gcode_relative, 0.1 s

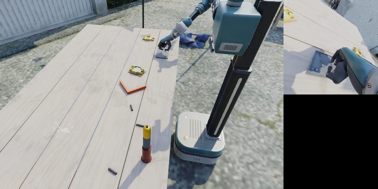R 390 -302 790, 3 10 -99, 98 -21 1, 5, tips 17 33 106, 18 62 107, 6 43 74, -10 40 66, -22 39 59. Base. Camera 310 1013 1538, 14 -71 -69, -98 -19 -1

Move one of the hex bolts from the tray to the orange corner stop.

G91 G1 X-0.7 Y0.5 Z-1.8 A0.0 B0.0 C0.0 S5.2
